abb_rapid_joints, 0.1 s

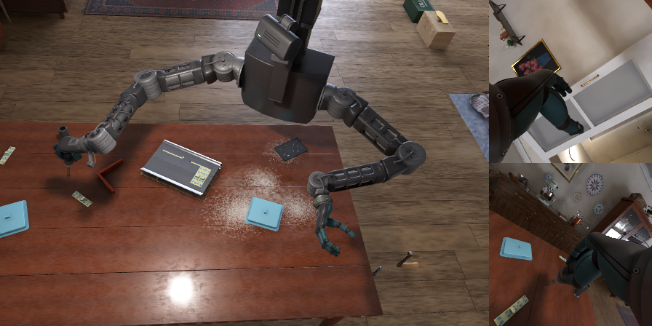R joints 65 60 -57 73 17 -94 80, 597 -660 270, 0 -37 -93, 19 -91 36, 24, tips 15 29 123, 20 64 124, 5 71 124, -12 64 121. L joints 80 67 -92 125 -10 -86 7, 577 390 352, 42 91 0, -91 42 0, 75, tips 15 -2 125, 21 -92 126, 4 -92 125, -12 -92 122. Torso joints 412. Base. Camera 1176 179 1419, -58 -15 -80, -35 93 8
T_ROB_R: MoveAbsJ [64.9,60.4,-57.3,73.2,16.6,-94.2,80.2], vmax, fine, tool0;
T_ROB_R: g_MoveTo 23.8;
T_ROB_R: Set_thumb [15.5,28.7,123.3];
T_ROB_R: Set_index [20.5,64.0,124.4];
T_ROB_R: Set_middle [4.6,70.9,124.1];
T_ROB_R: Set_ring [-12.5,63.9,121.5];
T_ROB_L: MoveAbsJ [79.9,67.4,-92.3,124.7,-10.3,-85.8,7.4], vmax, fine, tool0;
T_ROB_L: g_MoveTo 74.7;
T_ROB_L: Set_thumb [14.6,-2.1,124.7];
T_ROB_L: Set_index [21.3,-91.8,125.8];
T_ROB_L: Set_middle [4.1,-91.8,125.2];
T_ROB_L: Set_ring [-12.4,-92.0,121.5];
Set_torso [412.4];
Set_base [0.0,0.0,0.0];

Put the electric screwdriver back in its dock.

T_ROB_R: MoveAbsJ [65.2,67.3,-56.4,72.9,24.8,-86.7,73.0], vmax, fine, tool0;
T_ROB_R: g_MoveTo 9.2;
T_ROB_R: Set_thumb [18.4,61.6,108.3];
T_ROB_R: Set_index [20.4,47.3,118.5];
T_ROB_R: Set_middle [5.3,57.8,119.2];
T_ROB_R: Set_ring [-11.5,62.9,121.5];
T_ROB_L: MoveAbsJ [79.9,67.4,-92.3,124.6,-10.4,-85.9,7.4], vmax, fine, tool0;
T_ROB_L: g_MoveTo 74.9;
T_ROB_L: Set_thumb [14.6,-1.9,124.6];
T_ROB_L: Set_index [21.3,-92.0,125.8];
T_ROB_L: Set_middle [4.1,-91.7,125.3];
T_ROB_L: Set_ring [-12.3,-92.1,121.5];
